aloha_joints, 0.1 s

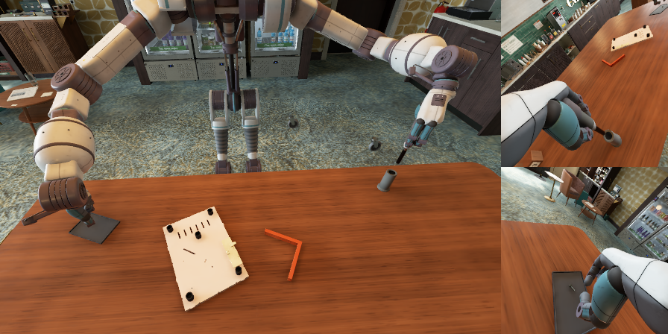R joints 59 48 -64 70 59 -111 165, 614 -521 811, 0 1 -100, -84 -54 -1, 6, tips 24 39 133, 26 77 136, 8 54 93. L joints -9 65 28 100 84 -70 -34, 503 634 1012, -2 5 -100, -87 50 5, 13, tips 23 -39 153, 35 -81 155, 8 -65 151. Torso joints 556. Base. Camera 1112 38 1487, -73 3 -68, 5 100 -2
[-0.165, 1.127, 0.481, 1.753, 1.469, -1.219, -0.593, 0.11, 0.023, -0.039, 0.153, 0.035, -0.081, 0.155, 0.008, -0.065, 0.151, 1.034, 0.845, -1.120, 1.227, 1.026, -1.942, 2.880, 0.05, 0.024, 0.039, 0.133, 0.026, 0.077, 0.136, 0.008, 0.054, 0.093, 0.556, 0.000, 0.000, 0.000]

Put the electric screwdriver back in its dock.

[-0.165, 1.123, 0.472, 1.753, 1.458, -1.212, -0.594, 0.00, 0.026, -0.073, 0.139, 0.030, -0.057, 0.147, 0.007, -0.058, 0.146, 1.034, 0.846, -1.120, 1.227, 1.026, -1.942, 2.880, 0.06, 0.024, 0.039, 0.133, 0.026, 0.077, 0.136, 0.009, 0.054, 0.093, 0.556, 0.000, 0.000, 0.000]
